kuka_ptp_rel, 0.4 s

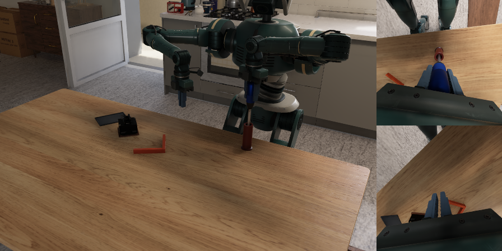R joints 91 66 -99 133 -94 84 -91, 316 -233 911, 0 0 -100, 36 93 0, 8. L joints 110 29 -96 133 -74 81 -95, 264 69 998, 1 0 -100, 27 96 0, 34. Torso joints 372. Base. Camera 1525 641 1551, -73 -51 -45, -57 82 0

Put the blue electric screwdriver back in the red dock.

R: GRIP(8.8)
L: PTP_REL {A1 -6.17, A2 -1.45, A3 -6.25, A4 0.98, A5 -10.37, A6 -3.72, A7 2.62}
L: GRIP(0.0)
